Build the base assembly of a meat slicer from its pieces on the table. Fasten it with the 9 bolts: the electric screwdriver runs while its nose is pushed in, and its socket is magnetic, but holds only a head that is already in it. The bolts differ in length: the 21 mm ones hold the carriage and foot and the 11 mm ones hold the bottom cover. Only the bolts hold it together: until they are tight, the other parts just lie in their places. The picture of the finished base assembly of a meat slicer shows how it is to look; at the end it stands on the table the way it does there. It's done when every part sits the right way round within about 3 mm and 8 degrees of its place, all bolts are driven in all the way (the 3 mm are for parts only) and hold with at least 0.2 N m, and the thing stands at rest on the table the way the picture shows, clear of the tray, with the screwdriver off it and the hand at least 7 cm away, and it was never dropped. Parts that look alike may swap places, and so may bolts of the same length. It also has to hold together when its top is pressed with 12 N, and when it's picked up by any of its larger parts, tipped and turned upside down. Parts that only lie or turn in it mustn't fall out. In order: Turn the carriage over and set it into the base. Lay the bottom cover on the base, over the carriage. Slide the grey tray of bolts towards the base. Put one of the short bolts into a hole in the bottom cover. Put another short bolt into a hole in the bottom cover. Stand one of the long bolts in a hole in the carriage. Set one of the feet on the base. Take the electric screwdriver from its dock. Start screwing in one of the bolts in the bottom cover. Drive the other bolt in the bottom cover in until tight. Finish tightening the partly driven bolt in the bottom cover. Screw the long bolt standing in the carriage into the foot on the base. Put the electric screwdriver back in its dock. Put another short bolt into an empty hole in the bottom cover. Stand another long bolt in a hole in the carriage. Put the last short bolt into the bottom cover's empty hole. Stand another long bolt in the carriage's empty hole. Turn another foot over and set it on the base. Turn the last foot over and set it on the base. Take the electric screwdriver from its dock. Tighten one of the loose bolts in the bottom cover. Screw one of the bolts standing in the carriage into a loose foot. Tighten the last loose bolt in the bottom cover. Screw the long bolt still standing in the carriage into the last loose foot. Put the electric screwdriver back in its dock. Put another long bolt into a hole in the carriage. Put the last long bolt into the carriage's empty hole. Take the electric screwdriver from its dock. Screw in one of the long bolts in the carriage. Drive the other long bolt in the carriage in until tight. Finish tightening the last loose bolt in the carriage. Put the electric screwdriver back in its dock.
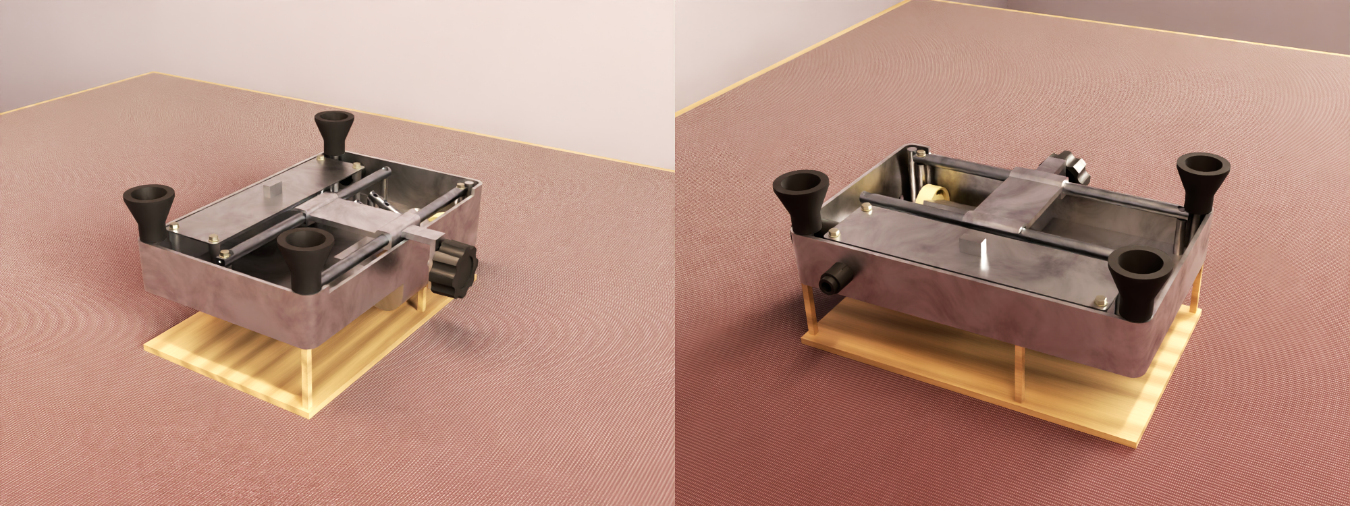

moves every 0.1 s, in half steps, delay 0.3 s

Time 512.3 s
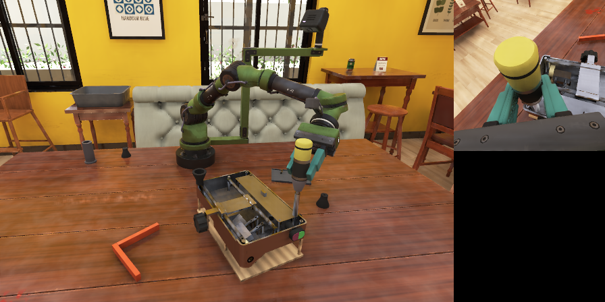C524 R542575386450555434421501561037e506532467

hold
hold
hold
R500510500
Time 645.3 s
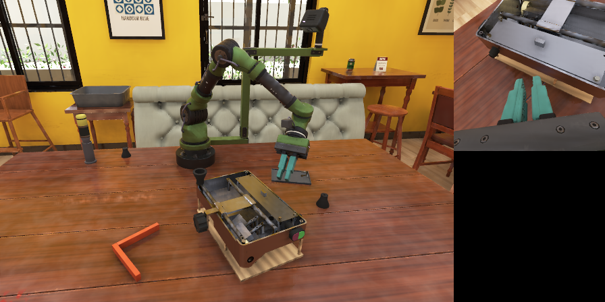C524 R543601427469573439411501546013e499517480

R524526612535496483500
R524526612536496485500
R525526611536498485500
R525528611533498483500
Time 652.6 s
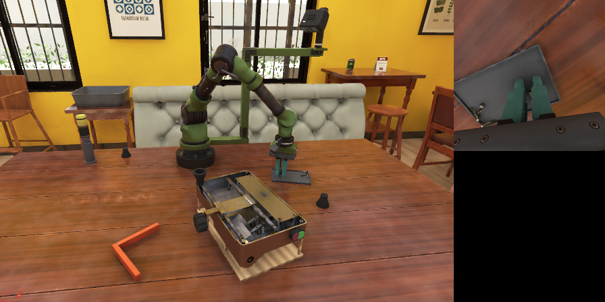C524 R554631484500600499407500538013e498521473

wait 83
R500494498
R502488498500500498500
R504478489499498494500
R506470477496496491500
R510462457493496483500
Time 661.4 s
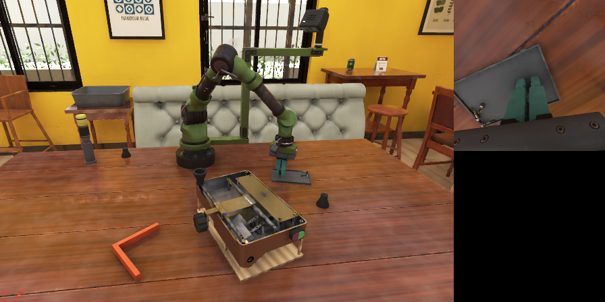C524 R554630484500600499407500538008e497521473

R517458438489494476500
R519458421486490470500
R521458406481488467500
R518458401477486466500
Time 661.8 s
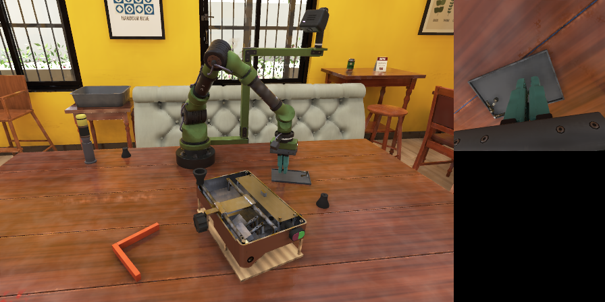C524 R555624479508600496407509536008e491517474

R511458400476486468500
R505460401474486470500
R503460400474486470500
R497460401470486473500
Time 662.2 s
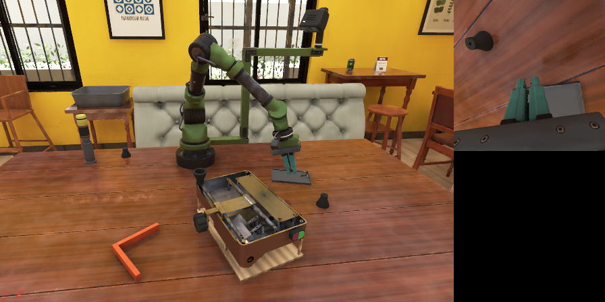C524 R559615459532593485410535524008e480513475

R491458402469484475500
R485460403467484478500
R481462404468484480500
R478460408464482482500e509498506
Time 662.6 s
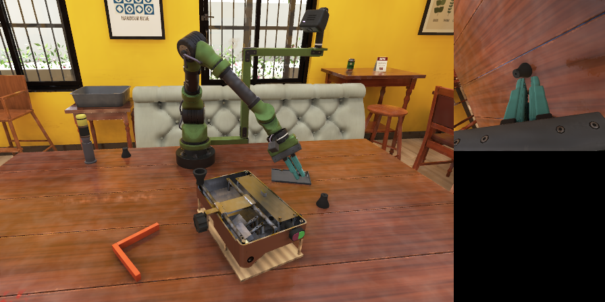C524 R560606437554579472418557504008e472512476

R470462408463482487500
R465462411461482489500
R459466412462480491500
R453470413460478493500
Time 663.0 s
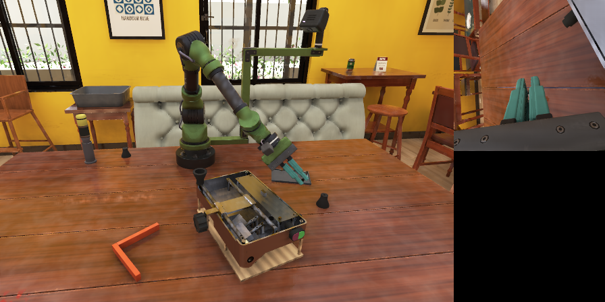C524 R556598416569562462429567478008e472511476

R447476415458476496500
R442482420457474500500
R437486427456474504500
R434494431457472508500
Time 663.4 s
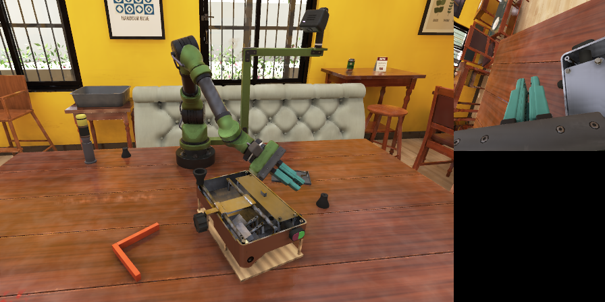C524 R547590396579545458439559448008e467515470

R429502436460470512500
R426514445462470513500
R427524451466472515500
R438528461472476514500
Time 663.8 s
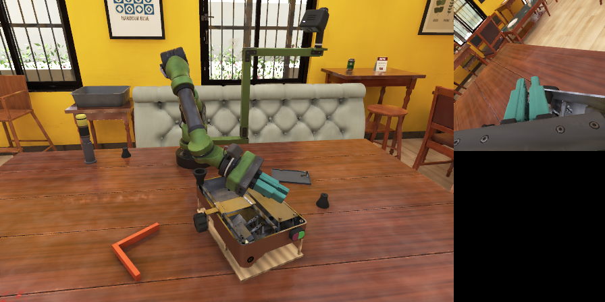C524 R533587379586534463452535420008e460523461

R450530471480482512500
R470524483487490509500
R488518490493496503500
R497510496
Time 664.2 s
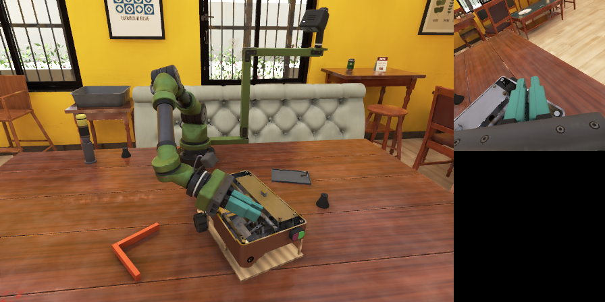C524 R517591369589536473469508405008e455535452

hold
R500498500500500502500
hold
R500500500
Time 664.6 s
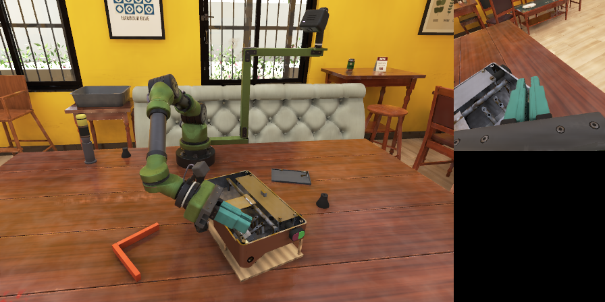C524 R513595366589538476474500404008e454540450

hold
hold
hold
hold
hold
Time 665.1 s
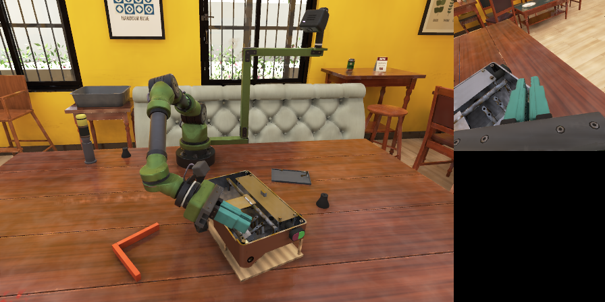C524 R513595366589538476474500404008e454539450

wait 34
R500502500
R500504500
R500506500
R500508502
R498508502
R498506500
R500506500
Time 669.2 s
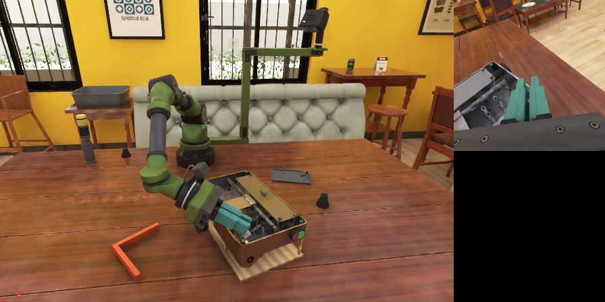C524 R513596366589538476474500404008e454540450

R500508500
R502508502
hold
R502502500
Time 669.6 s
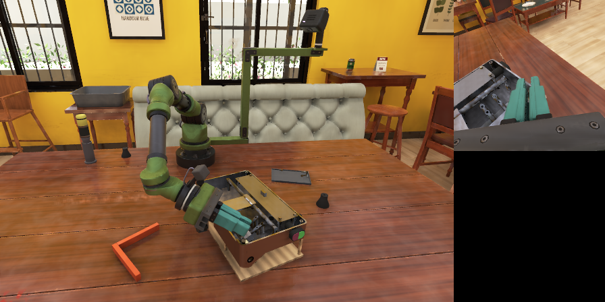C524 R512598366589538476474500404008e454540449

R502500498
R500500498498500492500
R498500500495500483500
R496500501494500479500
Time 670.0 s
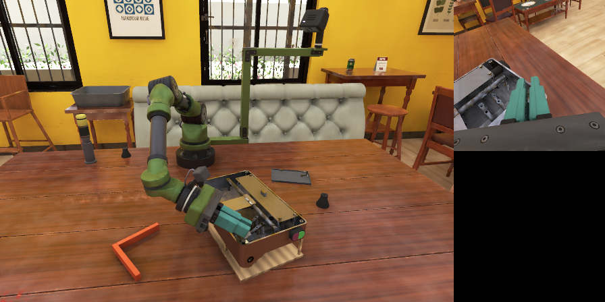C524 R513598366589538476474500404008e454541449

R494502501496500478500
R496502501497500484500
hold
R500498500
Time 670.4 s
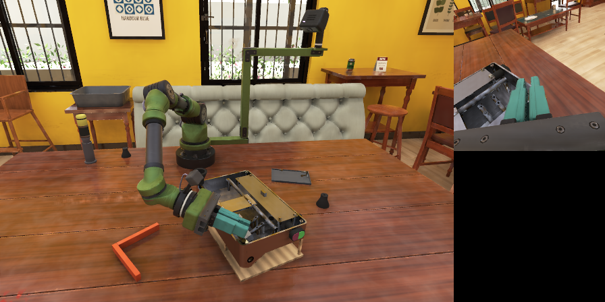C524 R512599366593527475474500404008e450544448

hold
hold
hold
hold
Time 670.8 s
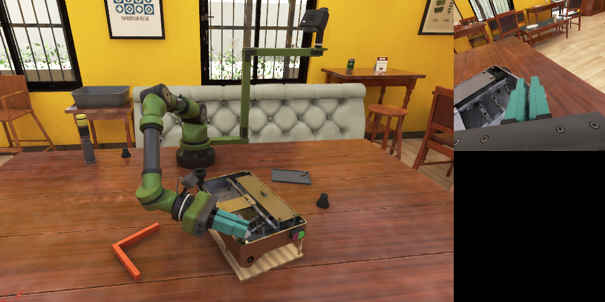C524 R512599366594522474474501404008e448546448

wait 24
R500502500500500498500
hold
R500502500500500498500
R498504500498500498500
hold
R500500500500500498500
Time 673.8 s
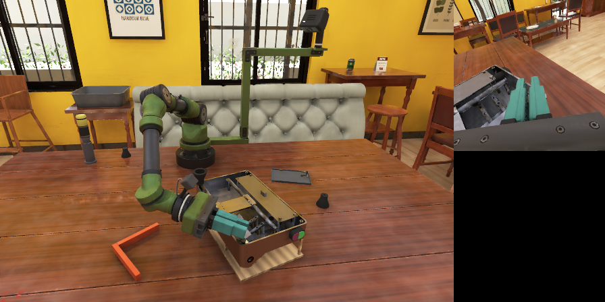C524 R512599366594521474474501404008e448547447

hold
R500500500
hold
hold
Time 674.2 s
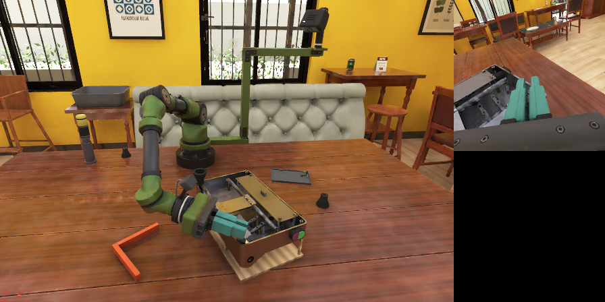C524 R511599366595520474474500404008e447548447

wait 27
R500500500500500500515
R500500500500500500509
hold
hold
hold
hold
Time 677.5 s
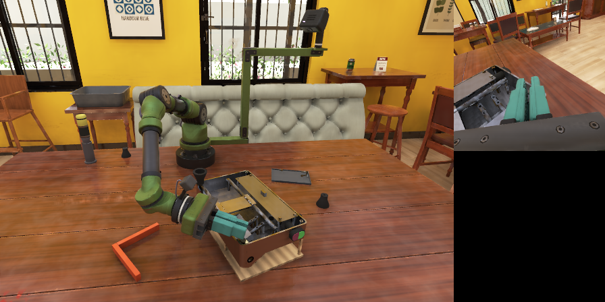C524 R511599366595519474474500404015e447548447

hold
hold
hold
hold
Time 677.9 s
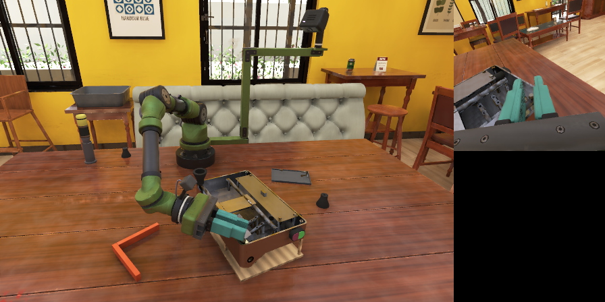C524 R511599366595519474474500404017e447548447

hold
hold
hold
hold
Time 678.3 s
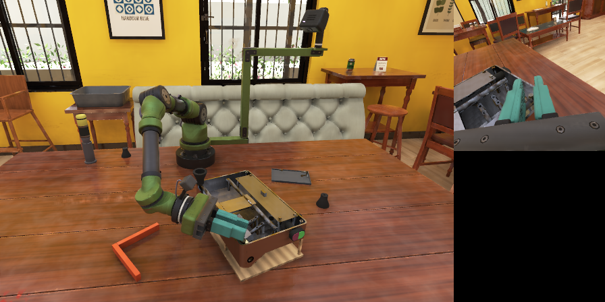C524 R511599366595519474474500404017e447548447

hold
hold
hold
hold
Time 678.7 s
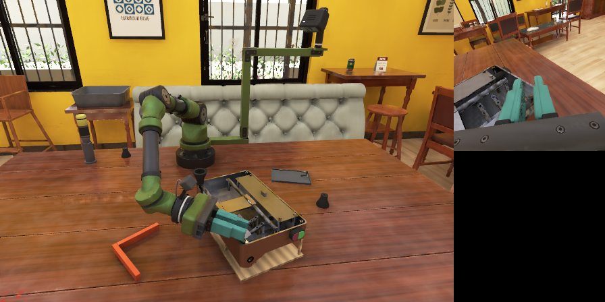C524 R511599366595519474474500404017e447548447

hold
hold
hold
hold
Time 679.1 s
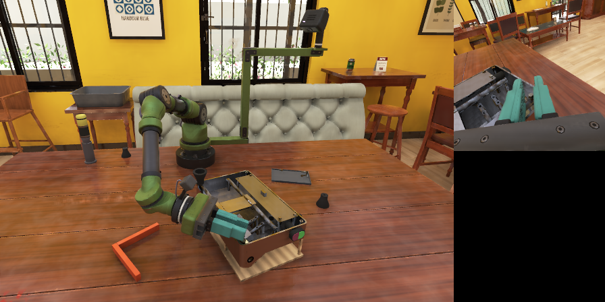C524 R511599366595519474474500404017e447548447

hold
hold
hold
hold
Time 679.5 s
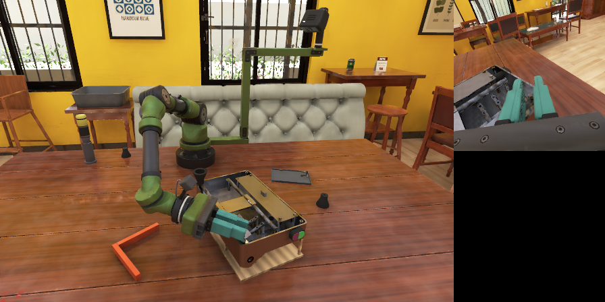C524 R511599366595519474474500404017e447548447

hold
hold
hold
hold
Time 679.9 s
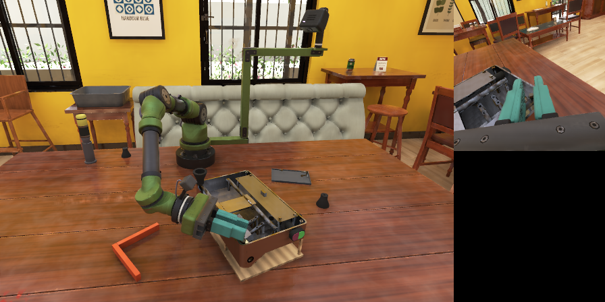C524 R511599366595519474474500404017e447548447

hold
hold
hold
hold
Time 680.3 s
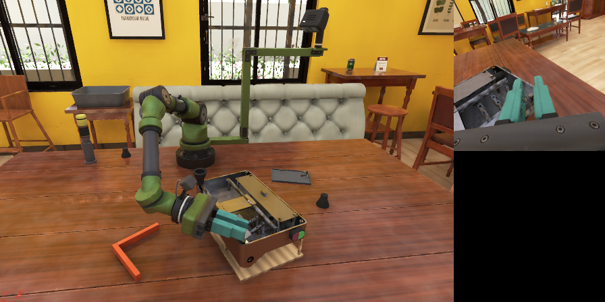C524 R511599366595519474474500404017e447548447

hold
hold
hold
hold
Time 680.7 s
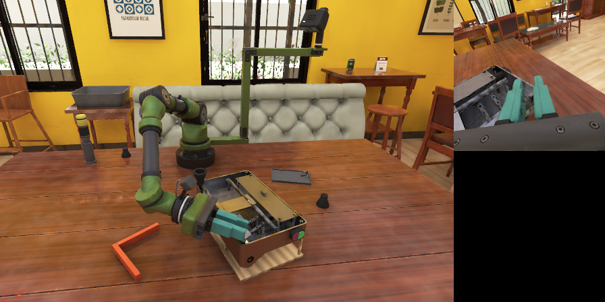C524 R511599366595519474474500404017e447548447

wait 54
R500498500
R500492500
R500486502
R507478507502502500500
R519472513504506499496
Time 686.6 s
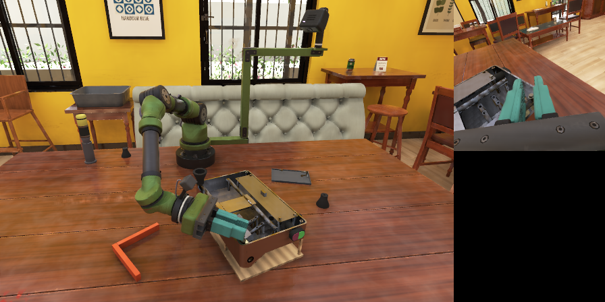C524 R511599366595519474474500404017e447548447

R539468523507510497500
R555470534509512496500
R570478546511516496506
R576486555516518499515
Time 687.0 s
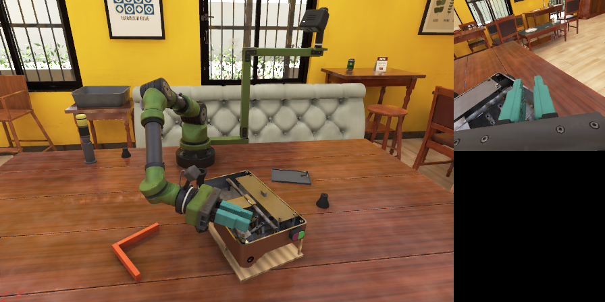C524 R514594369594519471470503404017e448543449

R575496563519516502500e525450534
R574502569519514504500
R567508575520512508500
R564512579521510512495
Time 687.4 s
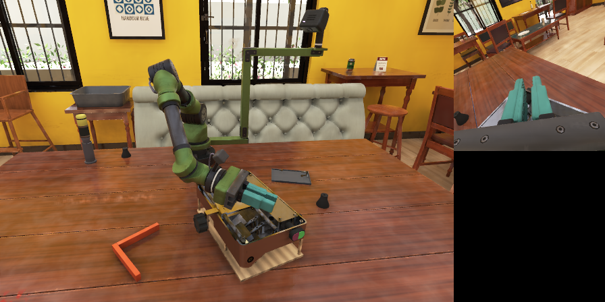C524 R530589379590521462459513410013e453530456

R559516584521508514500
R555520587521506516500
R548524591522504520500
R542526594521500523500
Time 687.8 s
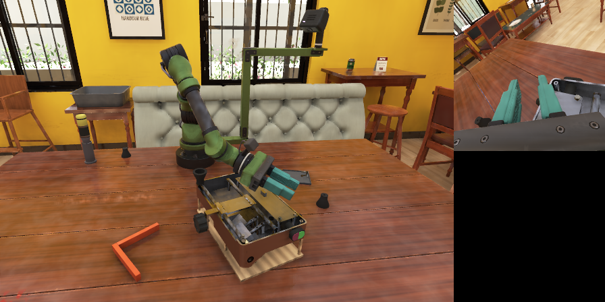C524 R545592396584534458450524417028e461520464

R537526597521500524500
R533528598519498527500
R528528601518496529500
R520528602518496529500
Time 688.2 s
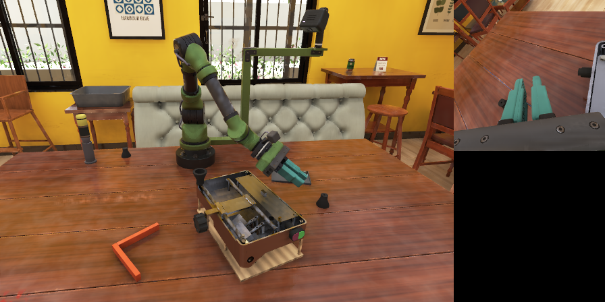C524 R555597417577553464444528422013e470513474

R514528603518494531500e480508481
R508530604517494533500e484516470
R502530607515492534500
R496526605513490534500
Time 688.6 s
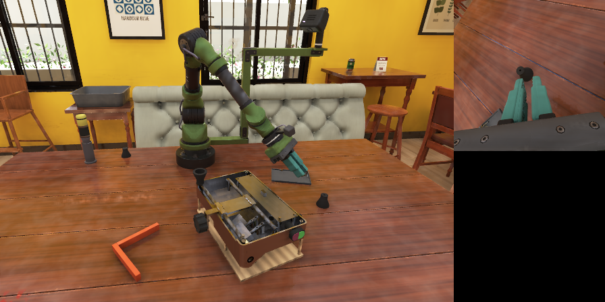C524 R561603439563573474439526425013e473509480

R490526606513488538500
R484526605514488540500
R479524604512488540500
R474522599510488541500
